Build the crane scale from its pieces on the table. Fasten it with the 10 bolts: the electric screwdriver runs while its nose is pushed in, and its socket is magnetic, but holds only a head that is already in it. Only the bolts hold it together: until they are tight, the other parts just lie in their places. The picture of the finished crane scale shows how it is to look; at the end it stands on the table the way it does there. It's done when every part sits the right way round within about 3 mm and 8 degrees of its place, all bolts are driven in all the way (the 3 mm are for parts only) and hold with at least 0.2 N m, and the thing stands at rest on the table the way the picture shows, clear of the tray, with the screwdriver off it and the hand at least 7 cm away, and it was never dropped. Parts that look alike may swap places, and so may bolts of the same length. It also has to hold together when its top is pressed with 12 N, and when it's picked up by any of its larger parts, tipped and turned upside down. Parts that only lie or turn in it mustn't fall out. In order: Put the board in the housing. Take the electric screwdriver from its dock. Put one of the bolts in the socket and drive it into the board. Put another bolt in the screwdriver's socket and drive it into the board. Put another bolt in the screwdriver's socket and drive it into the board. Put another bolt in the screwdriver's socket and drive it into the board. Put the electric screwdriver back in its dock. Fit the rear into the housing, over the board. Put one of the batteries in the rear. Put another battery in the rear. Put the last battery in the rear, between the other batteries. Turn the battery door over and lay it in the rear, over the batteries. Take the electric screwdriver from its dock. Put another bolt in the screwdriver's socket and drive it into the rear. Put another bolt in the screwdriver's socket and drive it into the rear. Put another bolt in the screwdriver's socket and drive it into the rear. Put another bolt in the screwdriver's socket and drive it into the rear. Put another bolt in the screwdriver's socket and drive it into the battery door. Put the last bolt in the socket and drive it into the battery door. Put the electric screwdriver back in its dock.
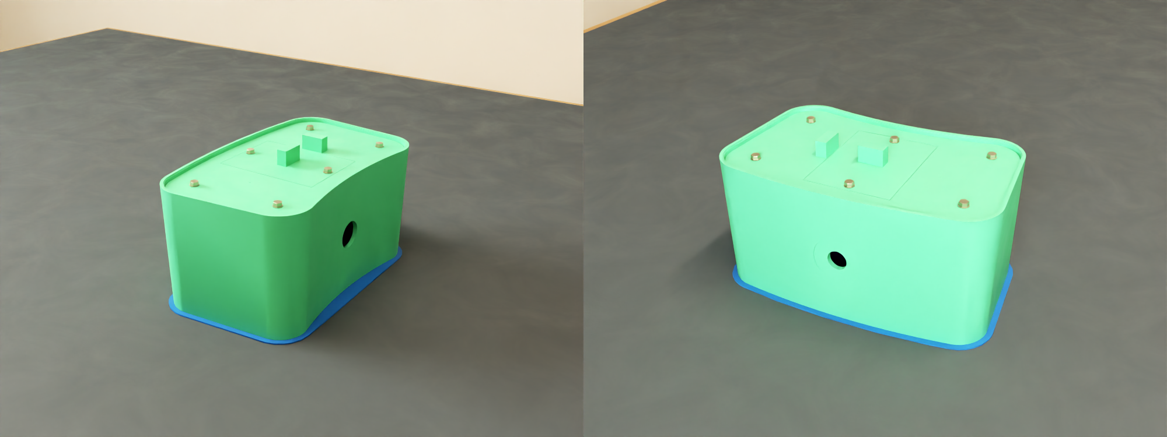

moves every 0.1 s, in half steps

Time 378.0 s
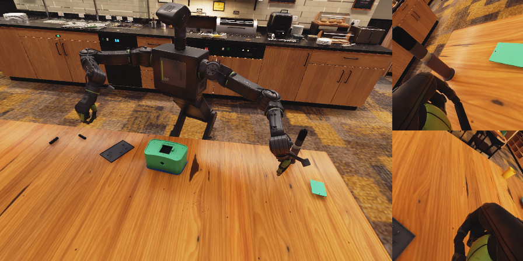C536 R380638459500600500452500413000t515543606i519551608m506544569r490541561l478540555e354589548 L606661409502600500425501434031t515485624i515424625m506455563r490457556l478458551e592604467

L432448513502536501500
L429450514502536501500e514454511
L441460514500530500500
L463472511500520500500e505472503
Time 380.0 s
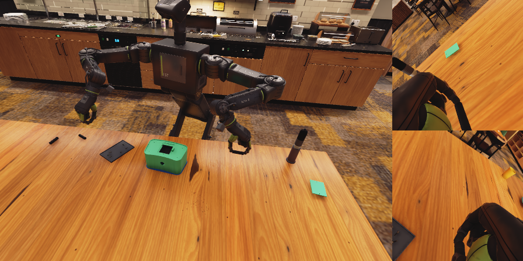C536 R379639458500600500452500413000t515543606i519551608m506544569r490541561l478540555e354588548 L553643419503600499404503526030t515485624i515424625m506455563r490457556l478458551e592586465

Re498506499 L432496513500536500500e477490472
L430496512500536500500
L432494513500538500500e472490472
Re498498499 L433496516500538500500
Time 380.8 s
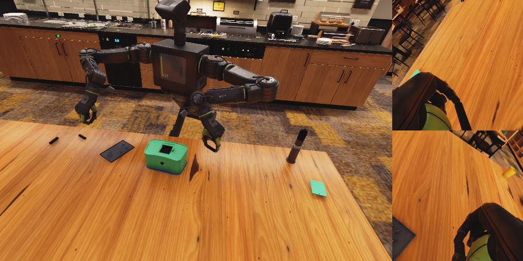C536 R379639459500600501452501413000t515543606i519551608m506544569r490541561l478540555e354588548 L524643424502600497430503571030t515485624i515424625m506455563r490457556l478458551e580583452

L434494514500536500500e461480475
Re498508499 L437502516503536499500
L436492513500536500500e461486479
L434496514499536502500
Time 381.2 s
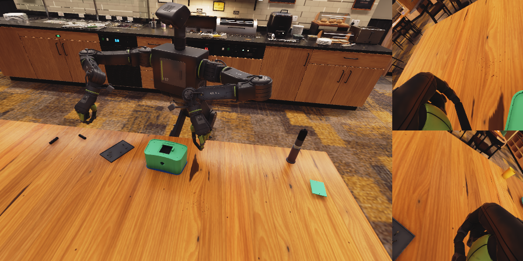C536 R379639459500600500452500413000t515543606i519551608m506544569r490541561l478540555e354589548 L508642427502600496456504590030t515485624i515424625m506455563r490457556l478458551e571580446

L432498513499536502500
L431500515500536500500
L433500516500536500500
L434498517499536502500e459488483
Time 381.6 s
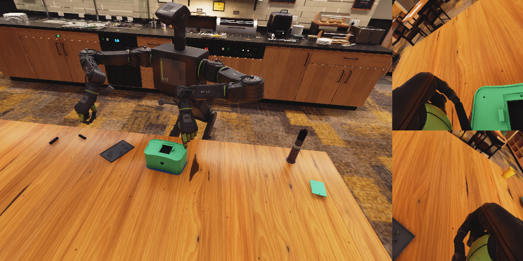C536 R379639458500600500452500413000t515543606i519551608m506544569r490541561l478540555e354589548 L492642430501600496482504598030t515485624i515424625m506455563r490457556l478458551e562578442

L436496518499536502500
L435496515499536502500
L434500514500536500500
L432502513500538500500
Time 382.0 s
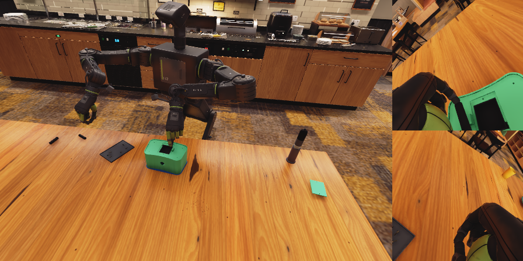C536 R379639459500600500452500413000t515543606i519551608m506544569r490541561l478540555e354589548 L477642434500600496510504599030t515485624i515424625m506455563r490457556l478458551e552577438

L439510513499534502500e464500490
L455526508499524502500
L474536505499516502500
L491524504
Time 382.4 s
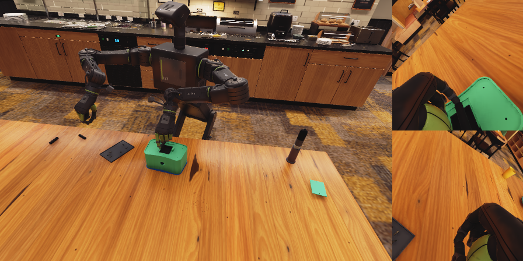C536 R379639459500600500452500413000t515543606i519551608m506544569r490541561l478540555e354589548 L468647435499600495526505596030t515485624i515424625m506455563r490457556l478458551e545579436

hold
hold
L502498501
hold
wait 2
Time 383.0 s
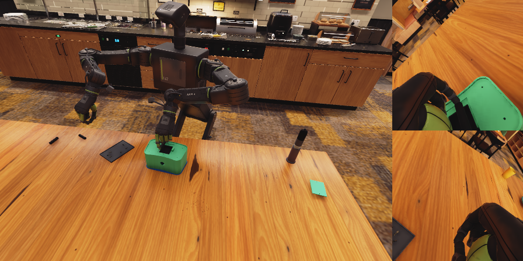C536 R379639459500600500452500413000t515543606i519551608m506544569r490541561l478540555e354589548 L468648435498600495527505596030t515485624i515424625m506455563r490457556l478458551e545579436

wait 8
L502504501
L503512499501496498500
L503514499
L500506500500498500500
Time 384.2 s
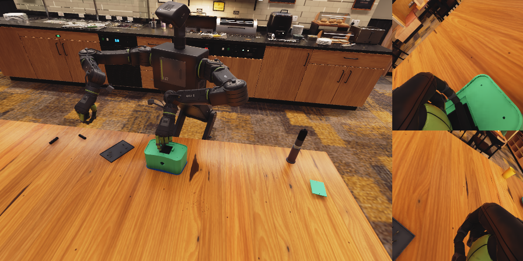C536 R379639459500600500452500413000t515543606i519551608m506544569r490541561l478540555e354589548 L468651435499600496525504597030t515485624i515424625m506455563r490457556l478458551e544581436

hold
L502496501
hold
L502498501
L503500499499500502500
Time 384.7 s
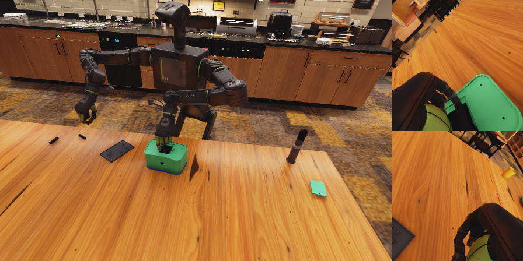C536 R379639459500600500452500413000t515543606i519551608m506544569r490541561l478540555e354589548 L468651435499600496525505597030t515485624i515424625m506455563r490457556l478458551e544581436

L503504499
L503504502
L502504501
L501504503
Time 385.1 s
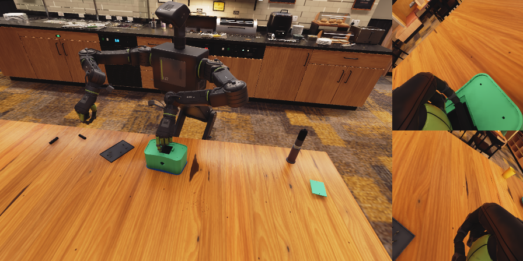C536 R379639459500600500452500413000t515543606i519551608m506544569r490541561l478540555e354589548 L468652435498600495525505597030t515485624i515424625m506455563r490457556l478458551e545582436

L501504503
L502504501
L503506499
L502498501
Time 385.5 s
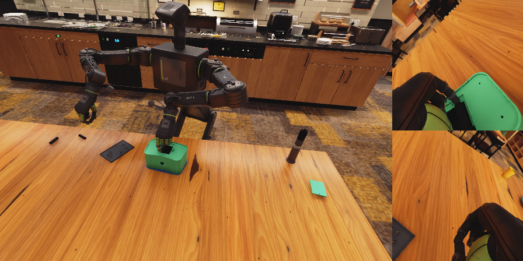C536 R379639459500600500452500413000t515543606i519551608m506544569r490541561l478540555e354589548 L468653435498600495525505597030t515485624i515424625m506455563r490457556l478458551e544583436

hold
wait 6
L502500501
hold
hold
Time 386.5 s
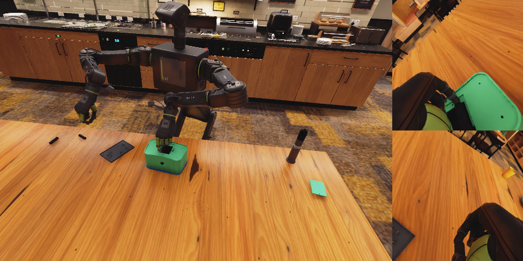C536 R379639459500600500452500413000t515543606i519551608m506544569r490541561l478540555e354589548 L468653435498600495525505597030t515485624i515424625m506455563r490457556l478458551e544583436

L502502504
L502500504
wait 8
Lt500492499i501508499
Lt500497500i500503500
Lt500501500i500499500
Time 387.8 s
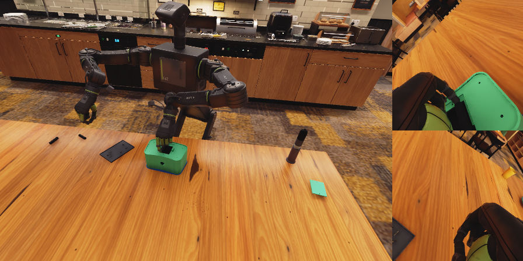C536 R379639459500600500452500413000t515543606i519551608m506544569r490541561l478540555e354589548 L468653435498600495525505597030t515485624i515424625m506455563r490457556l478458551e544583436

Lt500504500i500497500
Lt500505500i500496500
hold
Lt500504500
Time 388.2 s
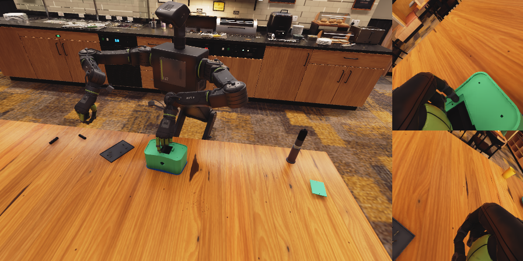C536 R379639459500600500452500413000t515544606i519550608m506544569r490541561l478540555e354589548 L468653435498600495525505597035t515488624i515419625m506455563r490457556l478458551e544583436

Rt503505497i501496497 Lt500503500m500500501r500500501
Rm500500501r500500501 Lt500503500
Ri501495497 Lt500503500
Rt503508495i501492495 Lt500503500
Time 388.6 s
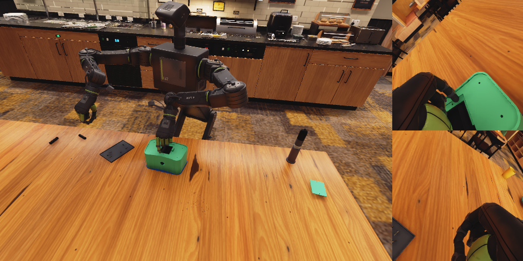C536 R379639459500600500452500413000t516544606i520550608m506544569r490541562l478540555e354589548 L468653435498600495525505597037t515488624i515419625m506455564r490457557l479458551e544583436

Rm500500499r500501499 Lt500504500
Rt503507496i501494496
Rt502502499i499499499
Rt502501499m500500502r500499502l501500501 L502488501
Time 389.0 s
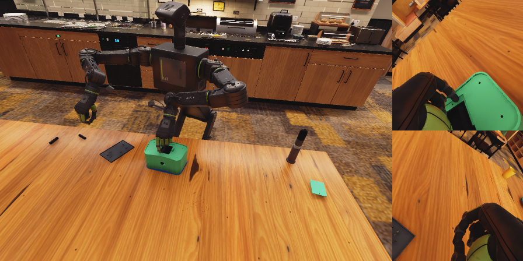C536 R379639458500600500452500413000t516544606i520550607m506544568r490542561l478540555e354589548 L468653435499600496525505597037t515489624i515419625m506455564r490457557l479458551e544583436

Rt502502499m500500503l501500502 L502478501t500504500
Rt503510494i501492494m500500502l500500501 L502470501t500502500l500501501
Rt503513492i502489493m500500499r500500499l500500499 L501472503t500498500i500499500m500501505r500502504l500502504
Rt503511493i502490494m500500497r500501498l500500498 L501482503t500497500m500502507r500501505
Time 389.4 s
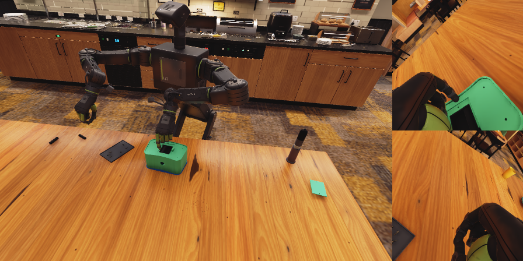C536 R379639459500600500452500413000t515545606i520549607m506544570r490541562l479540556e354589548 L468647435498600495525505597039t515491624i515418625m506456566r490459559l479459554e545580436

Rt502502499i499498500m500500498 L500492500m500501507r500501505l500501505
Rt502498501i499502501m500500501r500500501l500500501 Lm500500506r500501505l500501504
Rm500500504r500499503l500500503 Lt500499500r500501504l500501504
Rm500500504r500499504 Lr500501503
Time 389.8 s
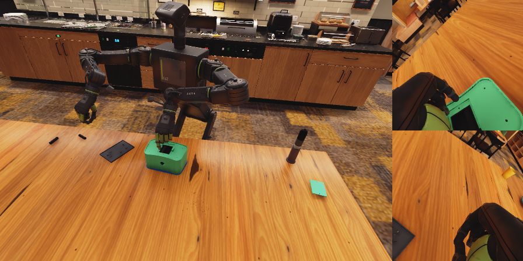C536 R379639459500600500452500413000t515543606i519550608m507543571r490540563l479540557e354589548 L468647435498600495525505597037t515489624i515418625m506457573r490460565l479461559e545580436

Rt504505497i501496497r500500502 Lm500500501
Rt505515490i503487490m500500499r500500499l500500499
Rt505516489i503486490m500500497r500500497l500500498
Rt504514491i503488491l500500498
Rt504511493i502490493m500500497r500500497l500500498
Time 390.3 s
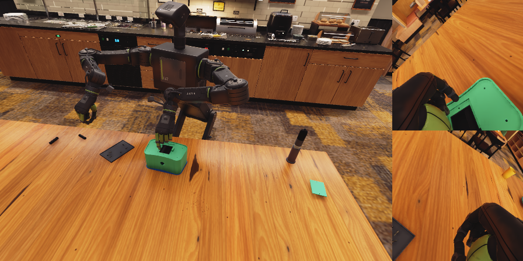C536 R379639459500600500452500413000t515543606i519551608m507543569r490540562l479540556e354589548 L468647435498600495525505597037t515489624i515418625m506457574r490460566l479461559e545580436

Rt504510494i502491494r500501498l500501498
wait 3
Rt504509494i502492494
hold
hold
Rt504510494i502491494
hold
hold
Rt504509495i502492495
Rt503509495
Rt503507496i501494496
Rt503505497i501496497m500500501r500500501l500499501
hold
Rt503506496i501495496
Rt503507496i501494496
Rt503510494i502491494
hold
Rt503507495i501493495
Rt503506496i501494496
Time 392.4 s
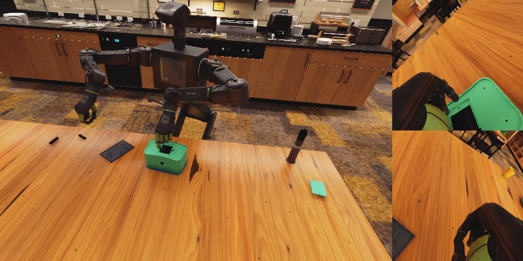C536 R379639459500600500452500413000t516544607i521550608m507543569r490541561l479540555e354589548 L468647435498600495525505597037t515489624i515418625m506457574r490460566l479461559e545580436

Rt502505497i500496497
Rt502506496i498495497
Rt503508495i501493495
hold
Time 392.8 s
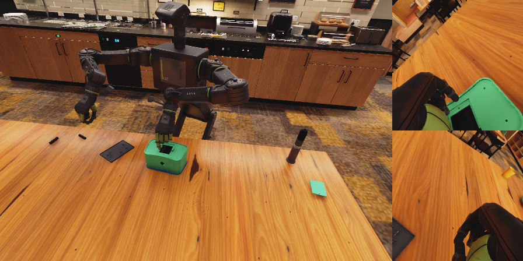C536 R379639459500600500452500413000t515543606i519550608m507543569r490541561l479540555e354589548 L468647435498600495525505597037t515489624i515418625m506457574r490460566l479461559e545580436

hold
hold
hold
hold
hold
hold
hold
Rt504507495
hold
Rt504508495
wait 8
Rt504504501i500498503
Rt501491512i496517516m500500501
Rt499465519i495542518m500500502r500500502l500500501
Rt498454514i496550512l500500502
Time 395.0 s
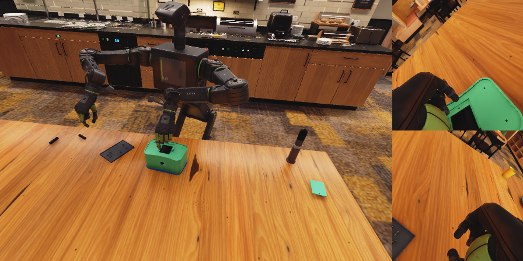C536 R379639459500600500452500413007t516533619i516568624m507543570r490541561l479540555e354589548 L468647435498600495525505597037t515489624i515418625m506457574r490460566l479461559e545580436

Rt498459505i499538500m499500505r499500503l500500503
Rt501477499r500499504l500499503
Rt502488498r500499503
Rt501493498
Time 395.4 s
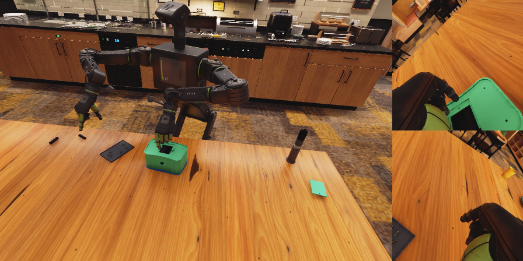C536 R379639459500600500452500413069t515490624i515605624m506543574r490540566l479539559e354589548 L468647435498600495525505597037t515489624i515418625m506457574r490460566l479461559e545580436

hold
hold
hold
hold
R496500502t500511502i500495502 L502494501
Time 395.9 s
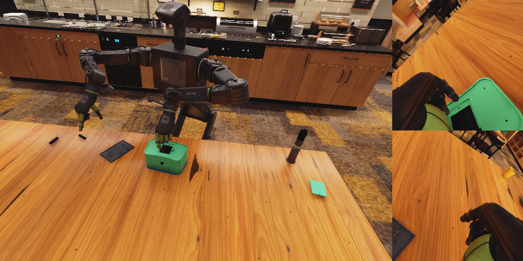C536 R379639459500600500452500412071t515488623i515605624m506543575r490540566l479539559e354589548 L468647435498600495525505597037t515489624i515418625m506457574r490460566l479461559e545580436

R473508507500498500500t500518502i500489502 L506474497
R445516511500494500500i500489501 L514454488
R421524516500492500500t500512500i500488500 L535460465e553478517
R408528518497490501500t500504500i500490500 L554478444
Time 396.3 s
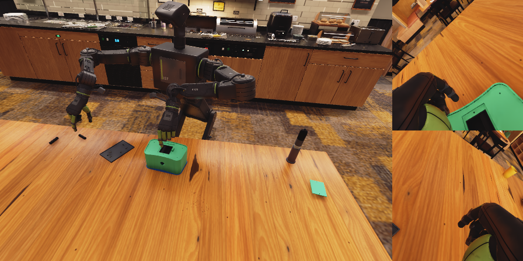C536 R365643461500600500456500410045t515506625i515590625m506543575r490540566l479539559e353590555 L473640429499600495525505597037t515489624i515418625m506457574r490460566l479461559e552576438

R404532520497490501500t500506500i500495501m500500499 L565488429
R404532520499490502500t501517499i501486500m500500497r500500498l500501499 L567494426503500499500
R402530521499490502500t501527496i502477498r500500497l501500497 L568496424
R400530520499490502500t501526495i502475496m501500497r500500497l501501497 L568496424e558506532
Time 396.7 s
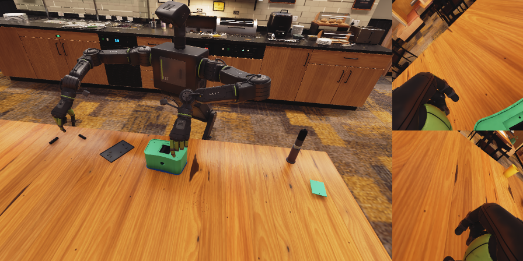C536 R343651465500600500463500407015t516527623i516570625m506543572r490540564l479539557e353592564 L488639412499600497525503597037t515489624i515418625m506457574r490460566l479461559e569578445

R398530519499490502500t499486501i499510500m500500502r500500502l500500502 L567496426500500500500
R398530519497490501500r500500502l500500502 L569500427
R400534520498490499500r500500502 L569502427
R407534519499490502500t500492500r500500501l500500501 L567496426500500500500
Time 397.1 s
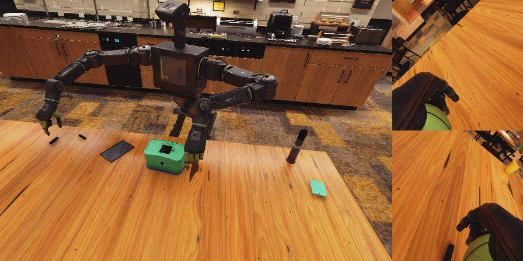C536 R321659469501600499470499405039t515509625i515585626m506543574r490540565l479539559e353595563 L503639396499600497525503597037t515489624i515418625m506457574r490460566l479461559e579580451

R435542515 L565496425503500499500
R466544510499496502500 L565496425
R488528505499496502500 L566496423
L568496424
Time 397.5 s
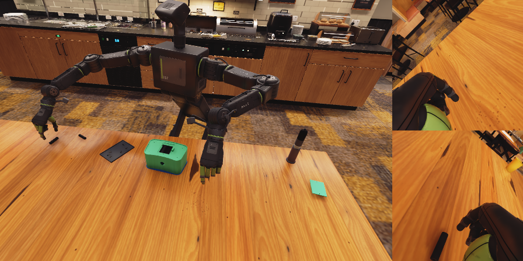C536 R314666471500600498473498404040t515509625i515585626m506543574r490540566l479539560e354599559 L517639378500600499525501597037t515489624i515418625m506457574r490460566l479461559e581581453

L567496426500500500500e490496494
Re498496499 L564496431
R501498503 L555494439
L542498453
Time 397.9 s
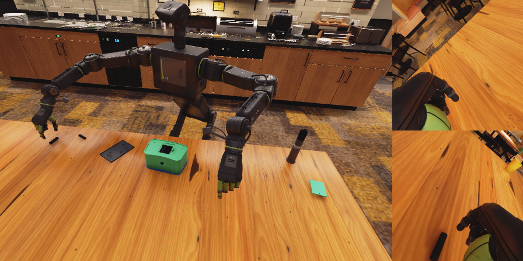C536 R314666471499600498473498404040t515509625i515585626m506543574r490540566l479539560e354599559 L530638364499600499525501597037t515489624i515418625m506457574r490460566l479461559e579580451

L524502475
hold
L501496503
hold
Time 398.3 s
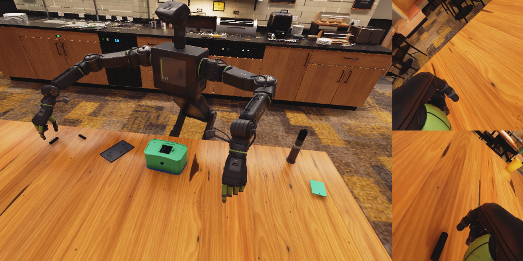C536 R314666471499600498473498404040t515509625i515585626m506543574r490540566l479539560e354599559 L532638361500600499525501597037t515489624i515418625m506457574r490460566l479461559e578581450

L501498503501500498500
hold
hold
hold
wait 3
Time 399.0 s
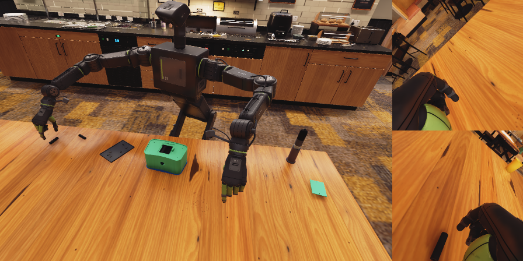C536 R314666471499600498473498404040t515509625i515585626m506543574r490540566l479539560e354599559 L532638361500600500525500597037t515489624i515418625m506457574r490460566l479461559e577581450

hold
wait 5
R504510498
R510526492
R511534493
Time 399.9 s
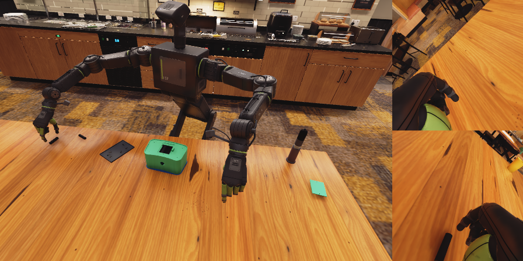C536 R315670469500600498473498404040t515509625i515585626m506543574r490540566l479539560e354600558 L532638361500600500525500597037t515489624i515418625m506457574r490460566l479461559e577581450

R508532495
R504520498500500500500
R502508501
hold
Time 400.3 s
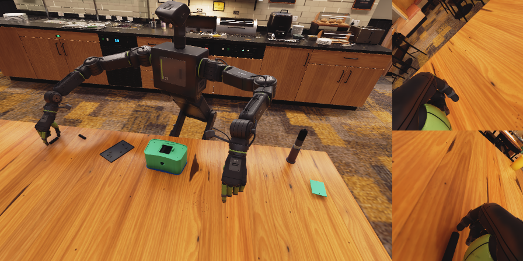C536 R315674469500600499473499404040t515509625i515585626m506543574r490540566l479539560e355603556 L532638361500600500525500597037t515489624i515418625m506457574r490460566l479461559e577581450

hold
Rt500503500
Rt500506500i500496500
hold
Rt500504500i500496500
Rt500503500i500496500
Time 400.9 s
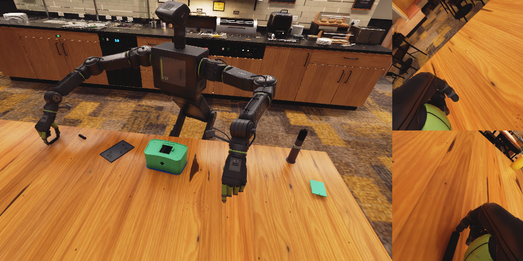C536 R315674469500600499473499404033t515514625i515581626m506543574r490540566l479539560e355603556 L532638361500600500525500597037t515489624i515418625m506457574r490460566l479461559e577581450

Rt500503500i500495500
Rt500503500i500495500
Rt500500499i500499500
Rt501505499i501495499m500500499r500500499l500500499
